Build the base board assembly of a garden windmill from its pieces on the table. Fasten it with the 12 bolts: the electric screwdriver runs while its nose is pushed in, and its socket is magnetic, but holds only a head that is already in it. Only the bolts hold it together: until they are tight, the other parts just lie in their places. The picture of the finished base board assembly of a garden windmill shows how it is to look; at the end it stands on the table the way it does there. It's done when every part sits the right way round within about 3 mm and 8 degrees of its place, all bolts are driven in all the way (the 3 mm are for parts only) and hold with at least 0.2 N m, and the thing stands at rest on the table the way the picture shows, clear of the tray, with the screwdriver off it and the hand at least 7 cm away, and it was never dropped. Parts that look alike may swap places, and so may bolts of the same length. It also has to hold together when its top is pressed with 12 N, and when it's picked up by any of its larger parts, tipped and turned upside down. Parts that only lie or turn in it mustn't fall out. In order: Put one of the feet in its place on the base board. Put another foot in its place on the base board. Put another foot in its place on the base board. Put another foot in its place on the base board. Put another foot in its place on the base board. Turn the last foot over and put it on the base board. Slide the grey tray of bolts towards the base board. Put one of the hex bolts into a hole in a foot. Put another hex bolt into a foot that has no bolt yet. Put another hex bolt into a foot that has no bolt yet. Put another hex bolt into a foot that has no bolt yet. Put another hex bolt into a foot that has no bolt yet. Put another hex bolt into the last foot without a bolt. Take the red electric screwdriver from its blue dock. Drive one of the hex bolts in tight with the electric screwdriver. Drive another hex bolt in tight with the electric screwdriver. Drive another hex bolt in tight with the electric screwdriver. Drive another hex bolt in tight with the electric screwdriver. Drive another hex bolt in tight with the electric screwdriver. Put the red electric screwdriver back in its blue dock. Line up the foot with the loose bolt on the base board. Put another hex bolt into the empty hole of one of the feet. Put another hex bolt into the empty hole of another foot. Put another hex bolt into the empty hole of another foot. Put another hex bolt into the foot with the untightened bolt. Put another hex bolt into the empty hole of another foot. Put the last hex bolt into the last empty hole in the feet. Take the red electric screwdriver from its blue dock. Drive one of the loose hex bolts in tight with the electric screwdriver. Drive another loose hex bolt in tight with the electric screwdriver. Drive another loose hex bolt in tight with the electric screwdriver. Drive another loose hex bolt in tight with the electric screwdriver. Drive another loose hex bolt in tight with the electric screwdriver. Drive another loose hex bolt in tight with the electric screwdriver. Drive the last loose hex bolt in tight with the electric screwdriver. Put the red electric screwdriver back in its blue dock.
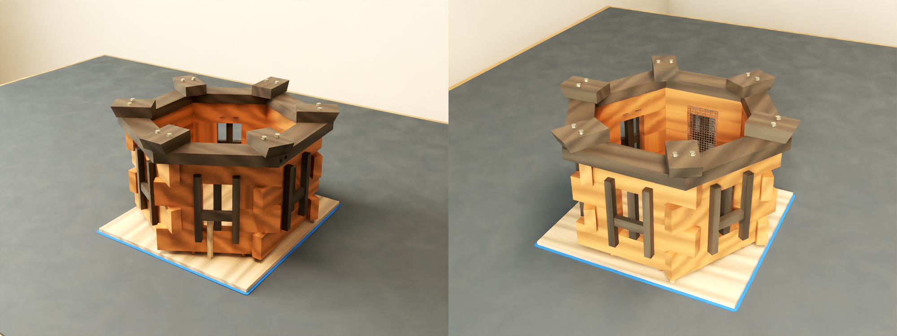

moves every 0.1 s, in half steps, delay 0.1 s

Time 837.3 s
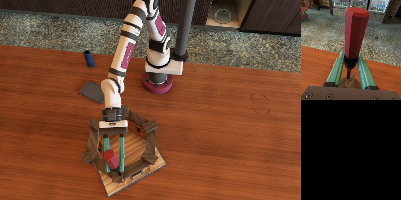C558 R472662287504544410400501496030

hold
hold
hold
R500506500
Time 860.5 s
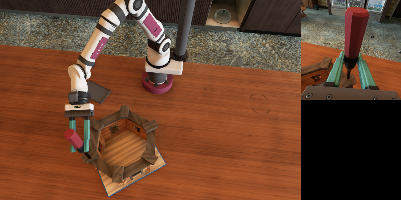C558 R444663302504544410400500496030

hold
hold
hold
hold
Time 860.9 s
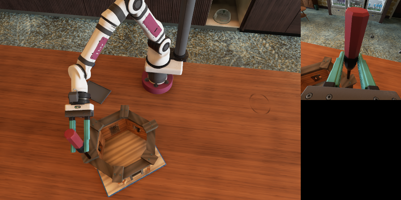C558 R444663302504543410400500496030

hold
hold
hold
R500508500
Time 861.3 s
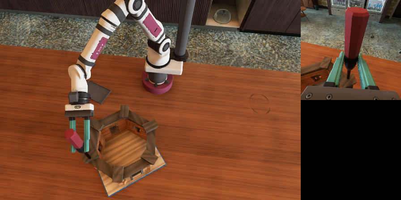C558 R444663302504543410400500496030

hold
hold
R499508499
hold
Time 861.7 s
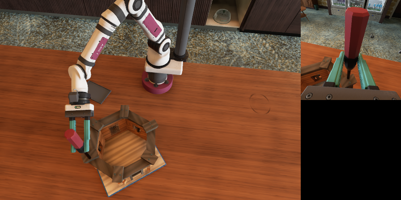C558 R444663302504543410400500496030

hold
hold
hold
hold
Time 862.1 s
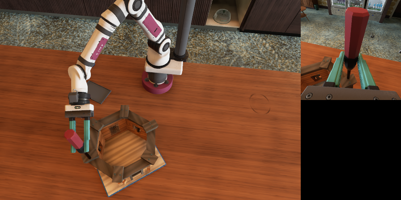C558 R444664302504544410400501496030

hold
hold
hold
hold
